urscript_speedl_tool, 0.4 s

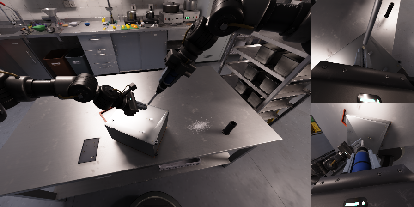R 45 303 410, -50 87 0, 87 50 0, 37. L -57 458 405, 65 67 36, 33 18 -93, 2. Base. Camera 1494, 0 73 68, 100 0 0

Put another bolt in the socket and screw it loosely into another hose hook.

speedl(in_tool([0.001, 0.000, 0.032, 0.00, 0.00, 0.00]), a=5) # right
rq_move(254) # right
speedl(in_tool([0.001, 0.001, -0.001, 0.00, 0.00, 0.00]), a=5) # left
rq_move(255) # left
set_base([0.000, 0.000, 0.000])
